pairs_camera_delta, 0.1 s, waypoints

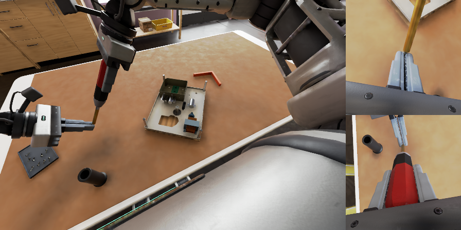R -182 -85 322, -49 72 49, -51 -69 51, 31. L -276 37 396, 63 11 77, 50 70 -51, 2. Base. Head -25 54. Camera 1247, 0 -59 -81

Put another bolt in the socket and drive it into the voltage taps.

R: position x=+1 y=+0 z=-1 rotation rx=+0.4 ry=+0.1 rz=+0.0 grip=-31 | L: position x=+3 y=-5 z=-3 rotation rx=+0.0 ry=-0.2 rz=+0.0 grip=-1 | base forward=+0 left=+0 turn_left=+0.0 | head pan=+0.1 tilt=+0.0
